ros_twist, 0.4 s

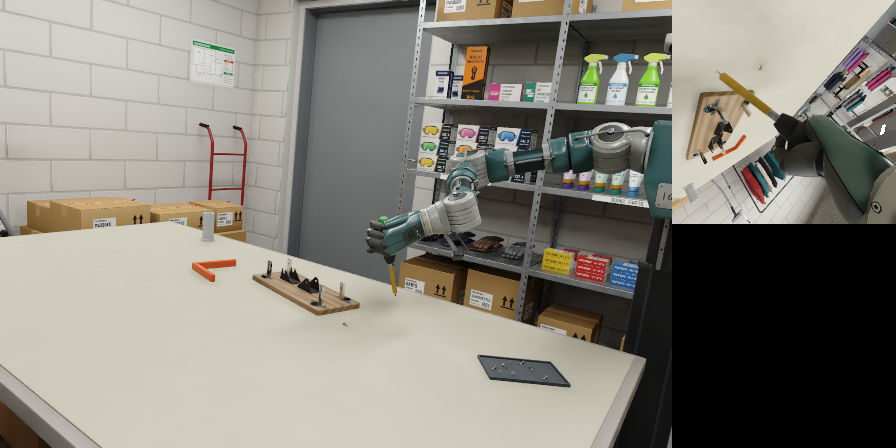R 505 -563 187, -11 -99 -13, 88 -3 -48, 0, tips 35 64 103, 20 38 67, 6 37 67, -9 33 62, -22 32 59. Base. Camera 1483 64 420, -79 -58 -18, -60 79 9

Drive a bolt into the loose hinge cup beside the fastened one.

twist: {linear: {x: -0.055, y: -0.207, z: 0.023}, angular: {x: 0.07, y: -0.32, z: -0.33}}
gripper: {position: 0.000}
thumb: {thumb_x: 0.000, thumb_y: 0.000, thumb_z: 0.000}
index: {index_x: 0.000, index_y: 0.000, index_z: 0.000}
middle: {middle_x: 0.000, middle_y: 0.000, middle_z: 0.000}
ring: {ring_x: 0.000, ring_y: 0.000, ring_z: 0.000}
little: {little_x: 0.003, little_y: 0.002, little_z: 0.002}
cmd_vel: {linear: {x: 0.000, y: 0.000}, angular: {z: 0.000}}
